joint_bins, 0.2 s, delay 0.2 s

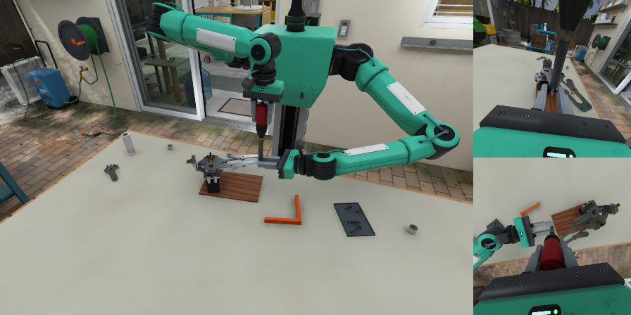R joints 117 19 -101 103 -65 83 -99, 499 3 1125, 0 0 -100, 0 -100 0, 37. L joints 57 47 -80 109 -38 30 -82, 500 10 954, -4 -98 -20, -100 4 1, 21. Torso joints 638. Base. Camera 1177 195 1510, -73 -31 -61, -37 93 -3

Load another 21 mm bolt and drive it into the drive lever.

128 128 128 129 128 128 128 0 128 134 129 130 126 133 125 48 128 128 128 128
